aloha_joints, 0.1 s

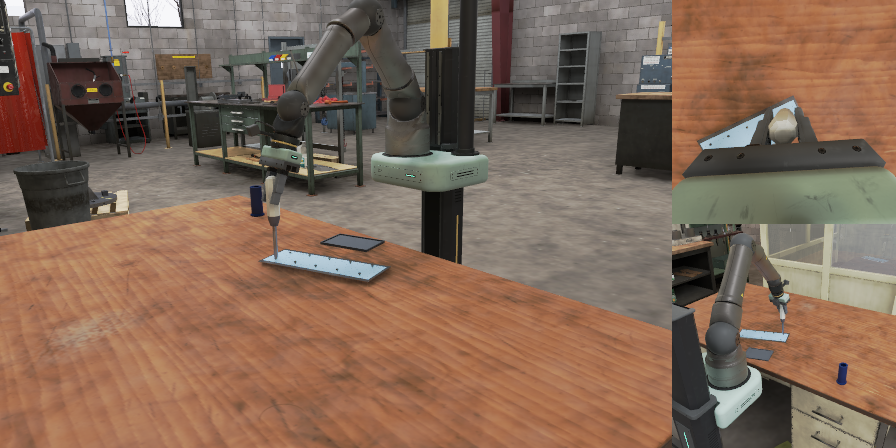R joints -24 44 -10 89 0 28 19, 669 176 925, 34 -1 -94, 0 -100 1, 30. Torso joints 556. Base. Camera 1337 1317 1209, -58 -77 -26, -79 61 -3
[-0.424, 0.774, -0.166, 1.556, 0.004, 0.481, 0.327, 0.27, 0.556, 0.000, 0.000, 0.000]

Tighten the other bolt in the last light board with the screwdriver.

[-0.424, 0.783, -0.165, 1.552, 0.006, 0.478, 0.327, 0.00, 0.556, 0.000, 0.000, 0.000]
